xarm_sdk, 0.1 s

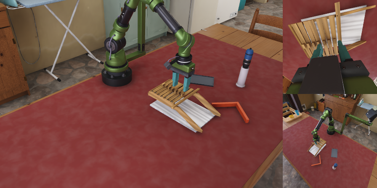R 407 45 129, 1 0 -100, 100 4 1, 49. Camera 985 -755 771, -59 56 -58, 69 73 1
arm.set_servo_cartesian([407.2, 45.3, 129.0, 179.7, 0.2, 92.3])
arm.set_gripper_position(447)

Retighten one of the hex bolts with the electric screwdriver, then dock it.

arm.set_servo_cartesian([405.0, 48.8, 130.0, 179.7, 0.2, 91.8])
